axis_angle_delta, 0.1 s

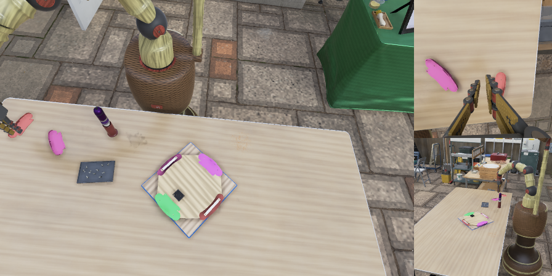R 467 -550 86, -1 -6 -100, -2 -100 6, 15. Base. Camera 858 241 959, -45 4 -89, -7 99 8

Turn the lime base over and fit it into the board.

position: -3.3 -3.8 -0.7; rotation: -0.14 0.03 -0.99 6.6
